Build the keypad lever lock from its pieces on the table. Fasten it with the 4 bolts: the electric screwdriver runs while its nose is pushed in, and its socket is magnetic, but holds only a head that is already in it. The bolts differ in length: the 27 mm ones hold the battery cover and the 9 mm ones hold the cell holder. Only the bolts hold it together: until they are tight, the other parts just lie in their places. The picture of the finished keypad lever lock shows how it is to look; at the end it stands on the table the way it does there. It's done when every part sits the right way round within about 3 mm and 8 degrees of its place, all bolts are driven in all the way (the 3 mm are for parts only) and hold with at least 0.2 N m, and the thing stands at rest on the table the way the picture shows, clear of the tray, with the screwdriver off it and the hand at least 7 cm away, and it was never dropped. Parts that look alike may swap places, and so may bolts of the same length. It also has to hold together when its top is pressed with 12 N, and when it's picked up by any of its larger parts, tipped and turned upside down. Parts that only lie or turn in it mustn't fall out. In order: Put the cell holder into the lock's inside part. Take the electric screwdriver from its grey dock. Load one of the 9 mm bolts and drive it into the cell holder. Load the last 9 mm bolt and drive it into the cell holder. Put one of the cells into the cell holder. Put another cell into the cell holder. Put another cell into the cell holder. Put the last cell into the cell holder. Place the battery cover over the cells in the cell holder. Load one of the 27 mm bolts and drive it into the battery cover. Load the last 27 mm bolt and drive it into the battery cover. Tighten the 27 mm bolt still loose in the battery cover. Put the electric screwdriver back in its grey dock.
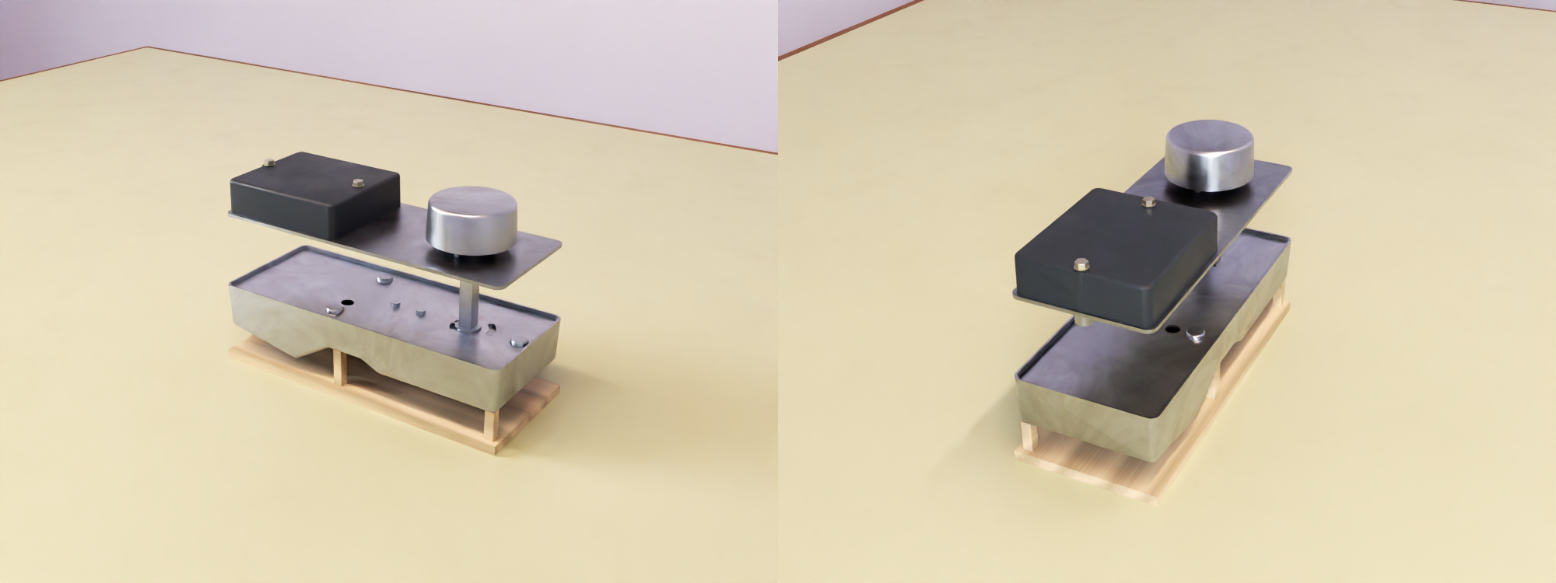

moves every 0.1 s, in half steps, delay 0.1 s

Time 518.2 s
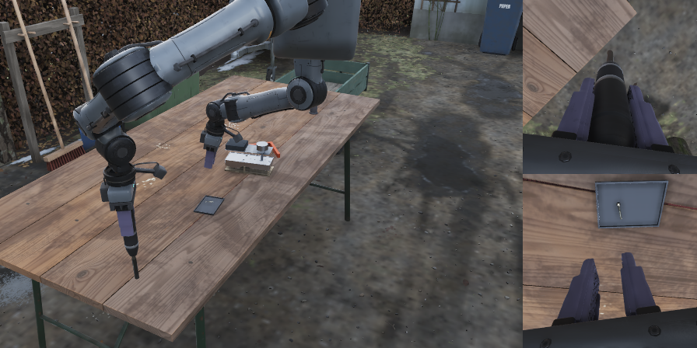C528 R451704640480598502488500401026e532616591 L421666486500600500514500401033e450558430

hold
hold
hold
hold
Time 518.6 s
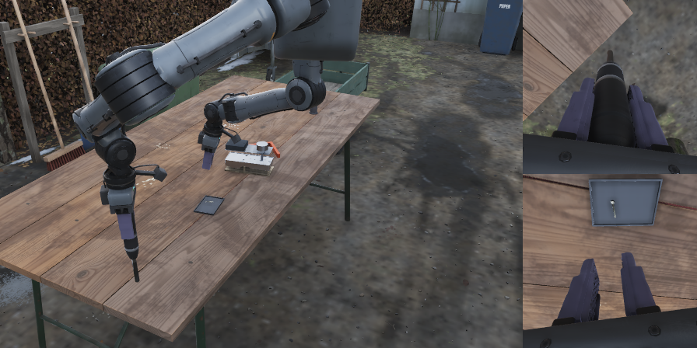C528 R451703640480598502489500401026e532616591 L421666485500600500515500401033e451558429

hold
hold
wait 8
R498504502
R491512507
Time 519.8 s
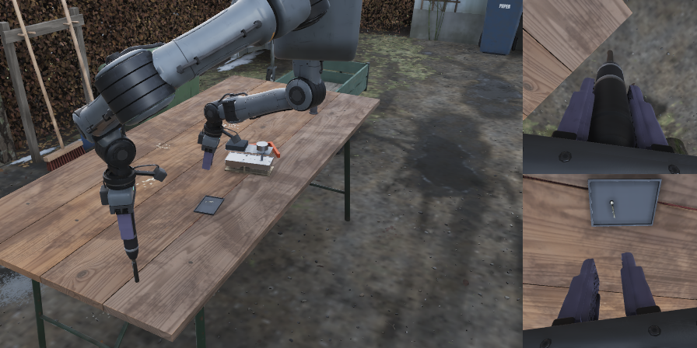C528 R451703639480598502489500401026e532616591 L421666485500600500515500401033e451558429

R481524514
R472538520
R468552525
R472566522500498502500
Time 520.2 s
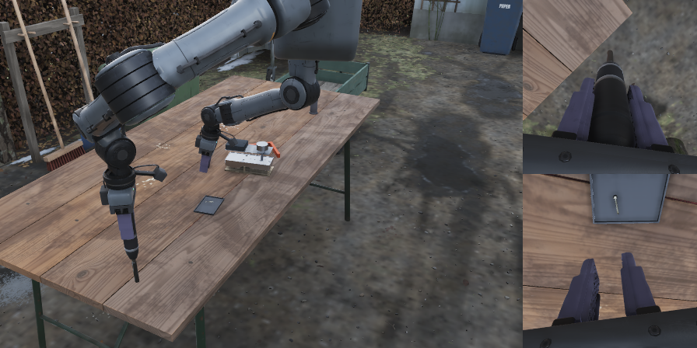C528 R447709642480598502489500401026e527616595 L421666485500600500515500401033e451558429

R481574512
R503576488
R519568468
R529552463
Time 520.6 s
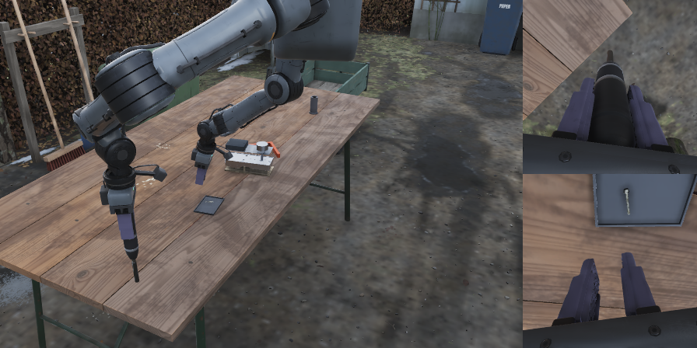C528 R443724644479598502490500401026e516616604 L421666485500600500515500401033e451558429

R528534470500498498500
R520520478
R513512485500500500500
hold
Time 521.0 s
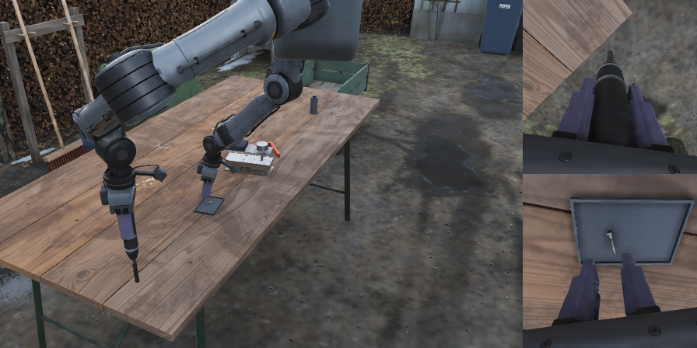C528 R449733638480598502491500400026e516616604 L421666485500600500515500401033e451558429

hold
hold
hold
hold
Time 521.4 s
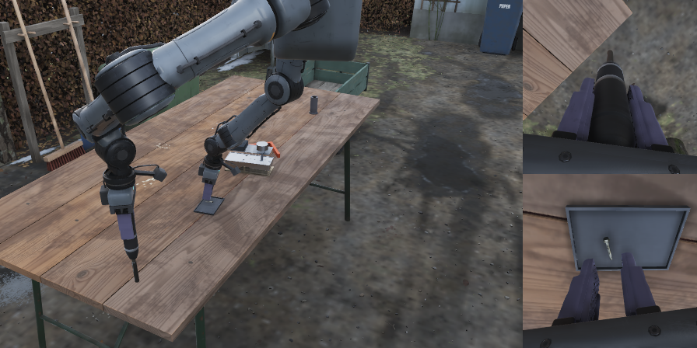C528 R450734637480598502490500400026e517616603 L421666485500600500515500401033e451558429

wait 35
R500500500500500500484
R500508500
R502516500500498500500
R500518500
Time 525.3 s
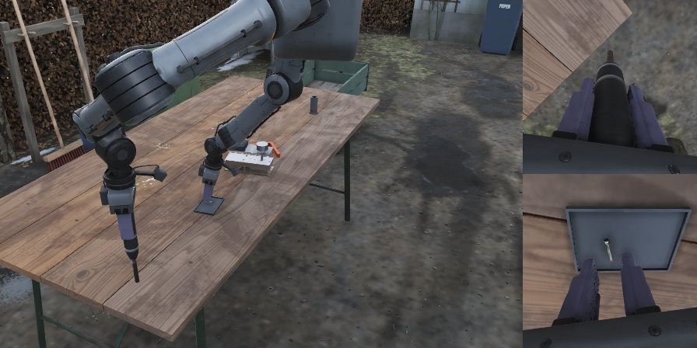C528 R450735637480598502491500400026e515616604 L421666485500600500515500401033e451558429

R502516500
R500512498
R500510498
R500508500
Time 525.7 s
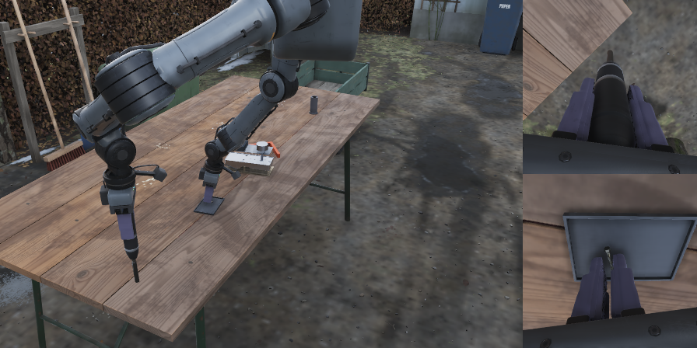C528 R450738637480598502491500400010e512615607 L421666485500600500515500401033e451558429

R500508500
hold
hold
hold
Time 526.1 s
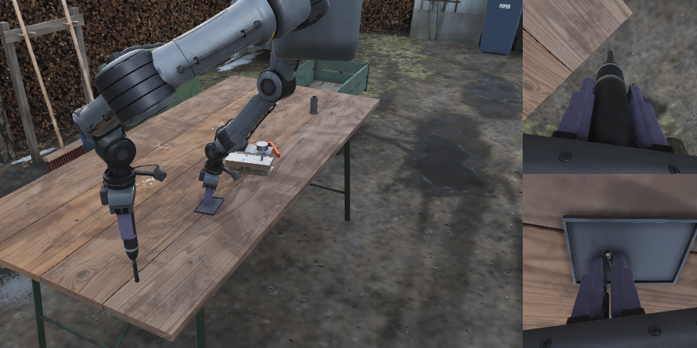C528 R450739637480598502491500400010e511615608 L421666485500600500515500401033e451558429

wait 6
R500502498500500502497
hold
hold
hold
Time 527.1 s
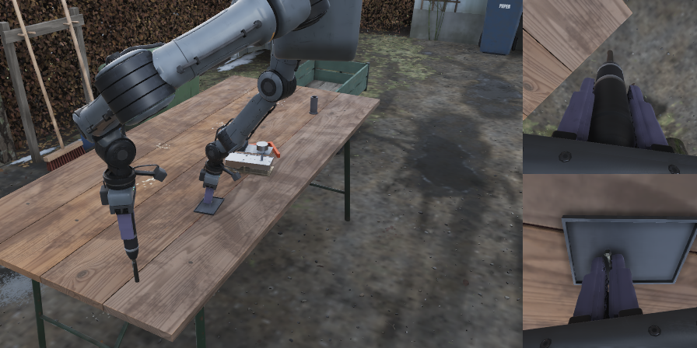C528 R450739637479598502491500400004e512615607 L421666485500600500515500401033e451558429

R500502500500500500497
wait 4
R500502500500500500508
R500498500500500500506
R500484498
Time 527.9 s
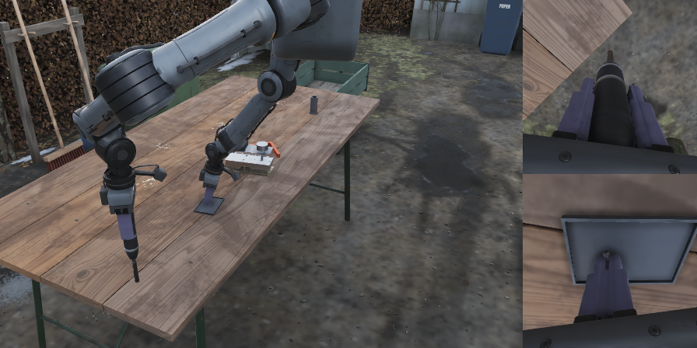C528 R450739637479598502491500400002e512615607 L421666485500600500515500401033e451558429

R500472498
R500472498
R500480500
R498490500
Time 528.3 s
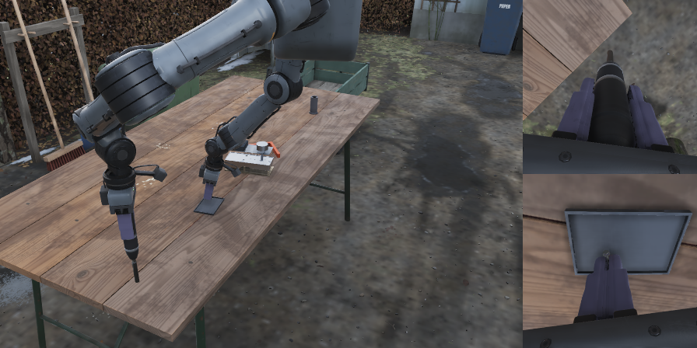C528 R450734637479598502491500400002e517616604 L421666485500600500515500401033e451558429

hold
hold
hold
hold
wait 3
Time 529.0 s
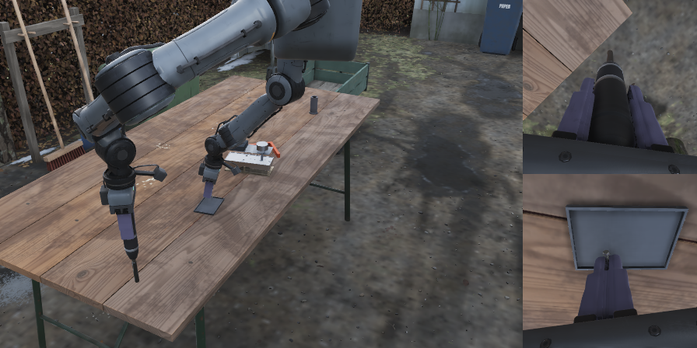C528 R450733637479598502491500400002e518616603 L421666485500600500515500401033e451558429

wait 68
R496496498504492502500 L498498504500502502500
R490494497510484503500 L499500510500504504500
R484490495518472504500 L500500518499506506500
R475484492525462506500 L500498524499508510500
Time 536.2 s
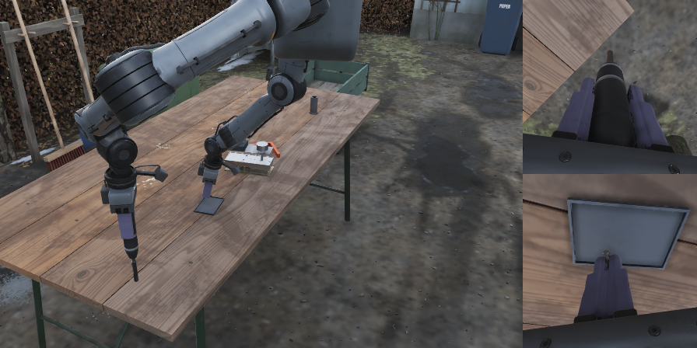C528 R448732636477597505500505400002e519616603 L421666486498600500513500401033e451558429

R471480490531454509500e524502496 L498496528501510512500
R467480487533448511500 L499496530501512510500
R465480485535446511500 L499496538499512510500
R463478487537446509500 L500494544499514512500
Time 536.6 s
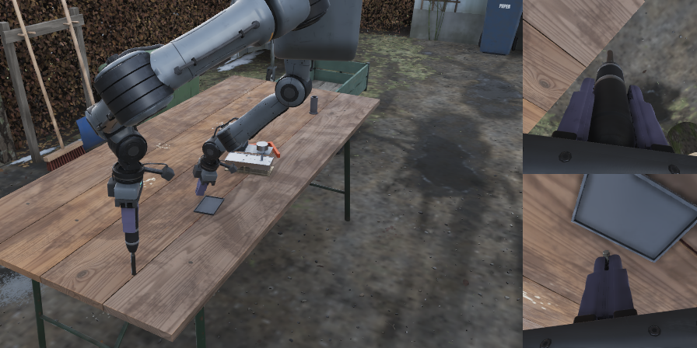C528 R442728633467593517534529410002e524616603 L421666493490600500505501400033e450559431

R465478487537446509500 L500494546501516510500
R465480485535446511500 L500492546501516508500
R465478485535446511500 L502492548501514508500e482502528
R463476485535446509500 L504492548501514508500
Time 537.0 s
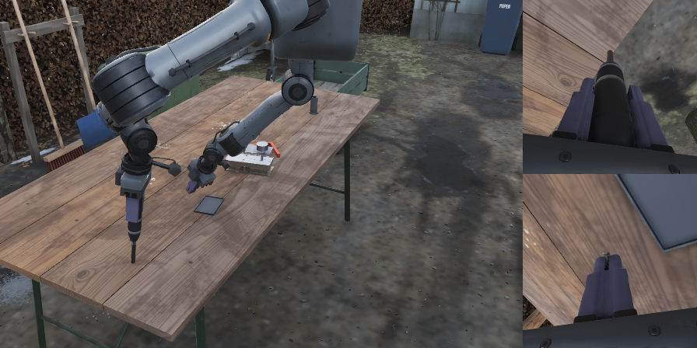C528 R434724630451584525562553442002e527616607 L421665503483599502493501400033e447561436

R464478481535446509500 L506490548501516506500
R466476477535446511500 L506490548500516504500
R471476468537446513500 L506492548500514502500
R477478462537448513500 L506492548500514500500
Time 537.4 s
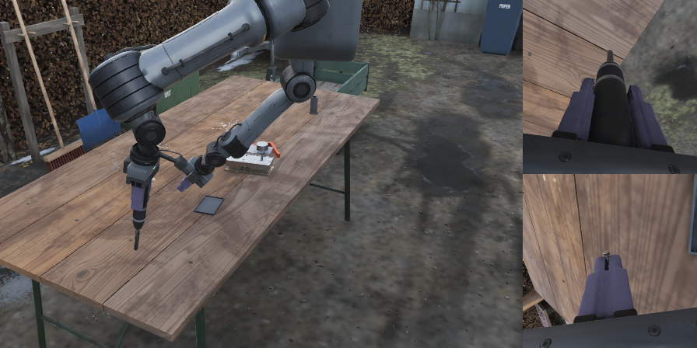C528 R427718626435573522572568488002e528616613 L422663514479598504482500402033e444562443

R482480451539448513500 L508492547500514500500
R487480443539450515500 L508492547500514498500e483498540
R494480432542452517500 L508492547498514496500
R499482424542452517500 L506490548498512496500
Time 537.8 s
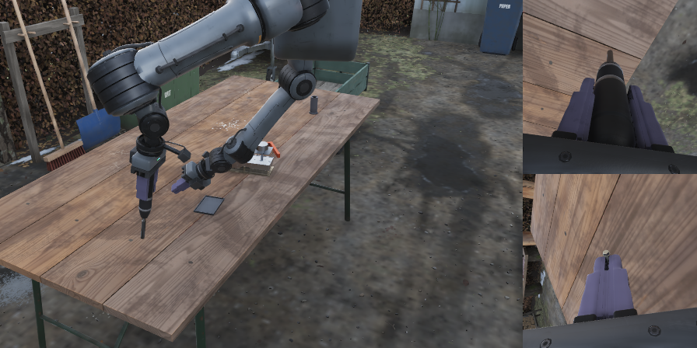C528 R423714614421559514560572536002e528616617 L424662524481598506471500404033e440563451

R504482411542454519500 L508488547500512496500
R508480405542456521500 L510488547497512494500
R509482399542456521500 L510488547497512492500
R512486401544454520500 L510488549497512492500e487492553
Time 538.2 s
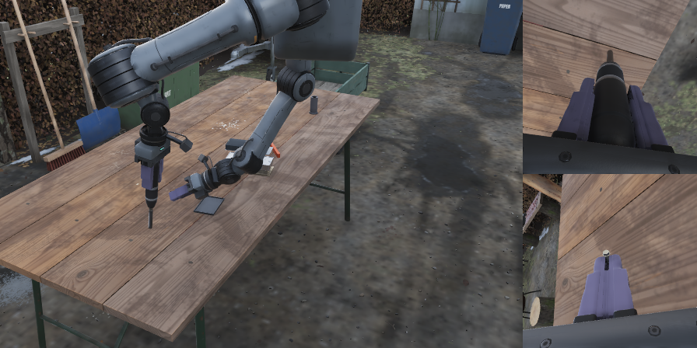C528 R425710594410544501530560574002e526616614 L426660535486599506462500407033e437563461

R511488399544454520500 L510488545495512490500
R511488399542456521500 L510488545495512490500
R513488398542456521500 L508488542495512490500
R516488400542456521500 L509490533495510492500
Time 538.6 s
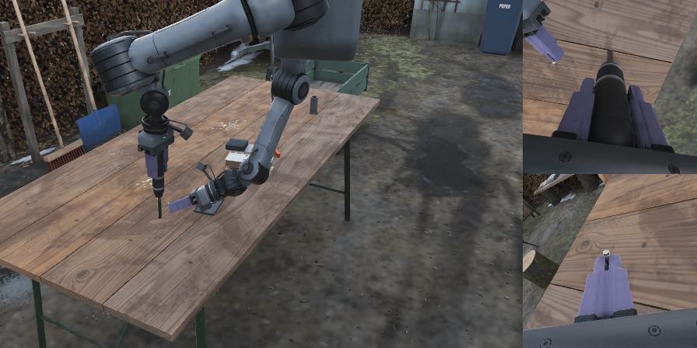C528 R428706570407531479489529595002e521616605 L429658546495600503453500412033e435562476

R517490412538462517500 L509492529497508494500
R514490429529468514500 L506492526497506494500
R510494451521476510500 L504498520497504494500
R503498470515484507500 L501504514498504496500
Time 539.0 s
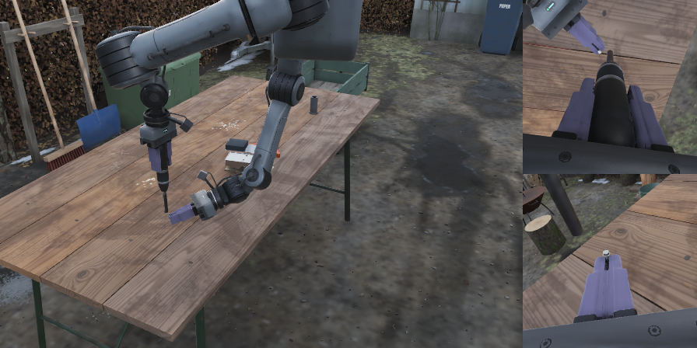C528 R431705555411528465465505594002e518616603 L430657551499600501449501414033e434562481

R503500484 L501508506
R501500494502498500500 L500506502
hold
hold
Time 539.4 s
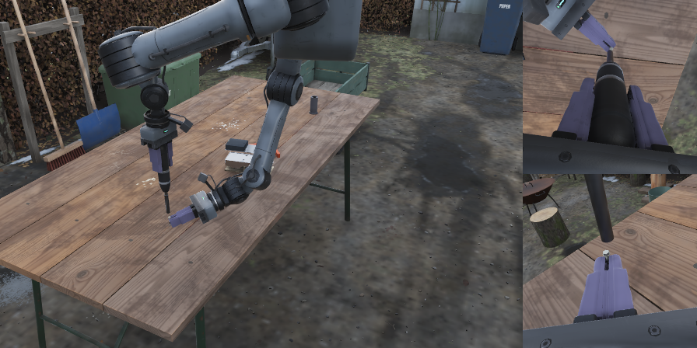C528 R432704551412528462460500592002e517616602 L430659552500600500448500415033e435563484

hold
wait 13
L502502500
L506506497
L506508497
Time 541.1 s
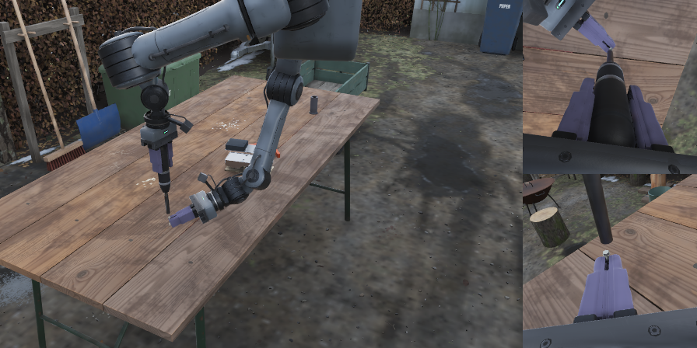C528 R431704552412528462460500592002e517616602 L431659552500600500448500415033e435563484

R500498500 L502508498
L500506498
L502504500
hold
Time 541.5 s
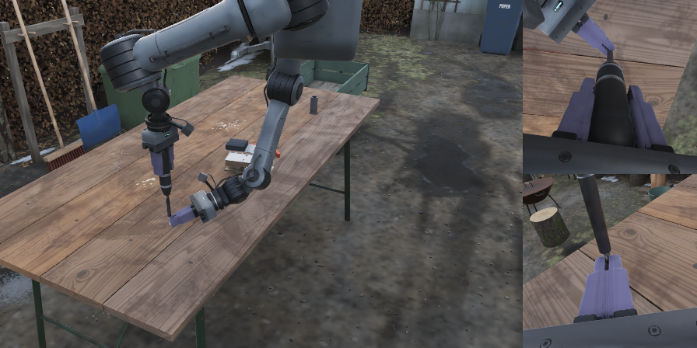C528 R432704552412528462460500592002e517616603 L431661552500600500448500415033e435564484

L500502502
hold
L498500502
L498498500
